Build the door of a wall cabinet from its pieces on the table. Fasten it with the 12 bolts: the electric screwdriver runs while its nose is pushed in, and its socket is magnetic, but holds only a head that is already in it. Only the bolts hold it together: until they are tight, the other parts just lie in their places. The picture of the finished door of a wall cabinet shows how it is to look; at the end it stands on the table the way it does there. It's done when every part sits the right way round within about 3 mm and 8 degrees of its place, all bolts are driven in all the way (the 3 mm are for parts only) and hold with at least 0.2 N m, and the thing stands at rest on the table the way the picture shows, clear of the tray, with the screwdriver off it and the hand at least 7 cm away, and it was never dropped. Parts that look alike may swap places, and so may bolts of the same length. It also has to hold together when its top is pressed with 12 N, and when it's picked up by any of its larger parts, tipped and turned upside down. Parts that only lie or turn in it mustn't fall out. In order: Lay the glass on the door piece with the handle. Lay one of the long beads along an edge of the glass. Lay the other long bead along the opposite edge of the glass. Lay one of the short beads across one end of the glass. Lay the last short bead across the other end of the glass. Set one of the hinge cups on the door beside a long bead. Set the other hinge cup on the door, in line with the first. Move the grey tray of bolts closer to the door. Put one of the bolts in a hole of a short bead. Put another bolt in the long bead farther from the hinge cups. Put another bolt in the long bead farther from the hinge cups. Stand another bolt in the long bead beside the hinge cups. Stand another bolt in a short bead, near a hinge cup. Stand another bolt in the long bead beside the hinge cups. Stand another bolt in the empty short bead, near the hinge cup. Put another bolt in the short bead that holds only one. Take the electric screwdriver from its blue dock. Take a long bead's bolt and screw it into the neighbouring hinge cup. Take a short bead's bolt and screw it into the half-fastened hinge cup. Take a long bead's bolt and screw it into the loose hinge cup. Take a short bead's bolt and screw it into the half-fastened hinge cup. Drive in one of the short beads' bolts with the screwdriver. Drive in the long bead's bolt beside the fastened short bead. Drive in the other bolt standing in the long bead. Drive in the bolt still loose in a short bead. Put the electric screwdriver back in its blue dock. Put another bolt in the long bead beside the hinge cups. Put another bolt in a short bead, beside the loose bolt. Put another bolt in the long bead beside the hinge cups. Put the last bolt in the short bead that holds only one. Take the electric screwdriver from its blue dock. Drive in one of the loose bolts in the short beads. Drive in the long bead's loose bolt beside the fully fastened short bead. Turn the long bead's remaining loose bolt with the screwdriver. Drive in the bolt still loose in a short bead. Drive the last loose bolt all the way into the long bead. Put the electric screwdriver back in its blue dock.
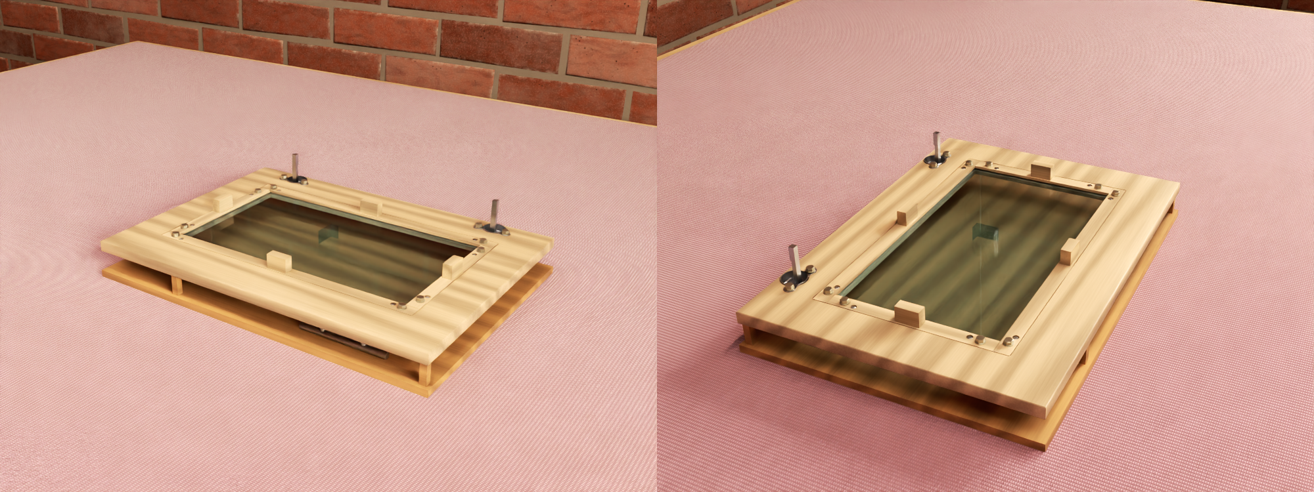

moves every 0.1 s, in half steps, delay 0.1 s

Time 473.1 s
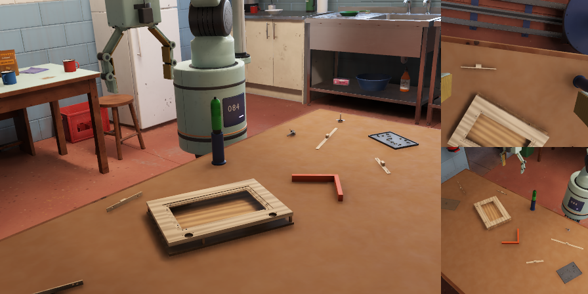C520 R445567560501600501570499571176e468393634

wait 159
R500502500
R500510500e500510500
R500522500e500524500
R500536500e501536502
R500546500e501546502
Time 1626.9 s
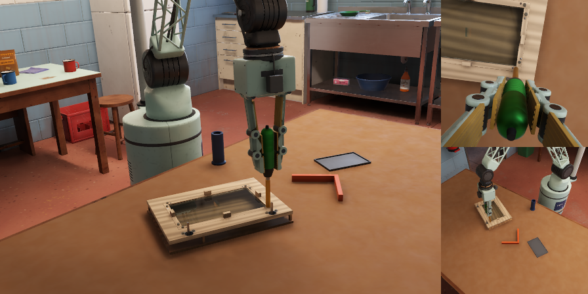C520 R524602501502600493593500536031e485438587

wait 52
R500504500
R500500500
R500498500
R500496500
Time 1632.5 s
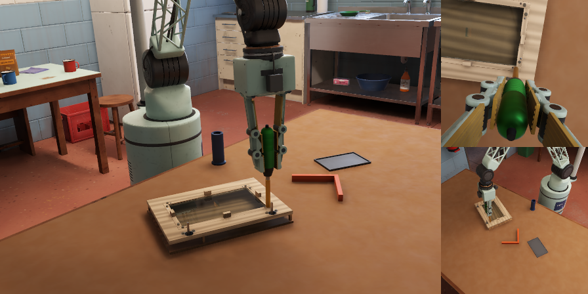C520 R524602501503600493593500535031e485437587

R500496500
R500496500
hold
hold
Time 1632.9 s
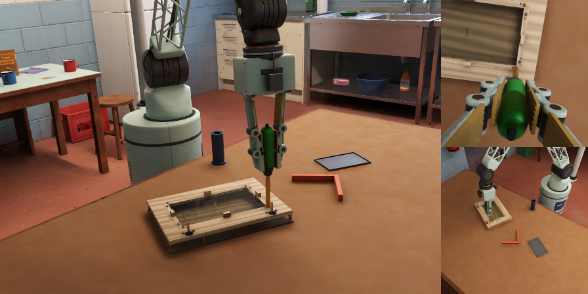C520 R524601501503600493593500536031e485437587

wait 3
R500500500
R500502500
R500504500
R500508500
R500510500
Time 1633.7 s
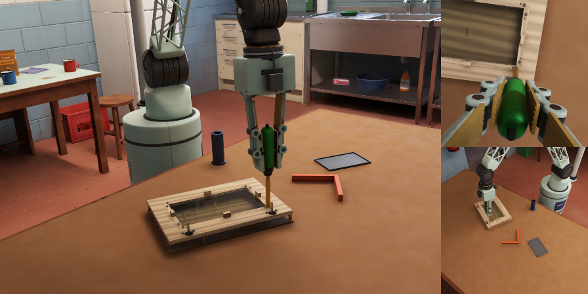C520 R524601501502600493593500536031e485437587

hold
R502508499
hold
hold
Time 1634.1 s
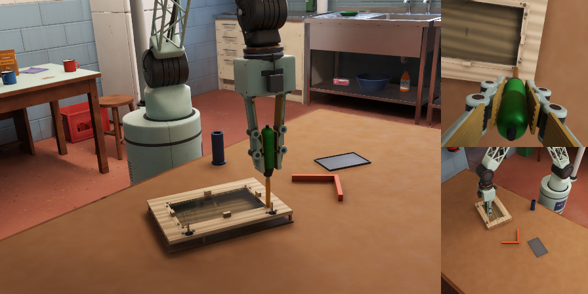C520 R524602501502600493593501536031e485438587

R500508500
hold
hold
hold
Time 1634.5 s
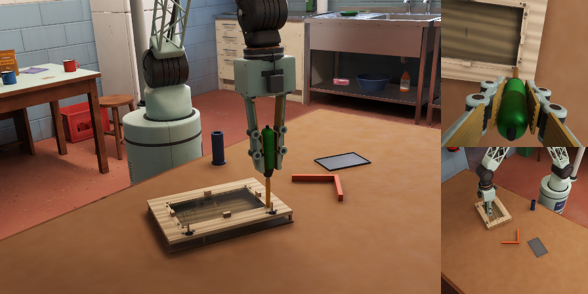C520 R524602501502600493593500536031e485438586

hold
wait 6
R500502500
R500494500
R498492501
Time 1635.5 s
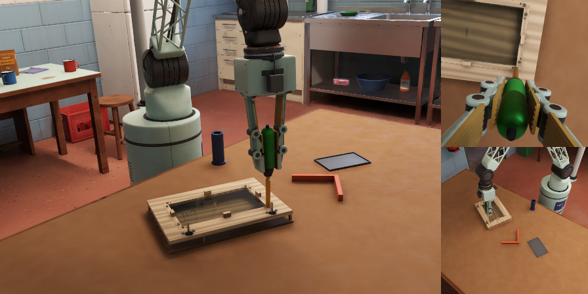C520 R524601501502600493593500536031e485437587

R499494502
hold
R502494499
hold
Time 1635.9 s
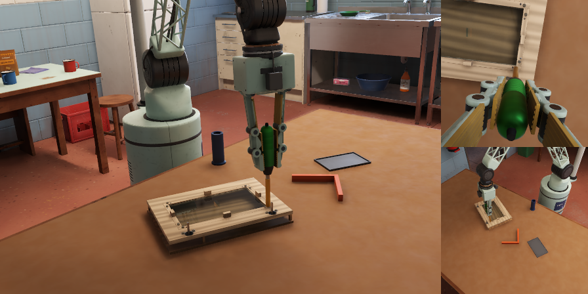C520 R524601501503600493593500535031e485437588

R501498498
hold
R498496501
hold
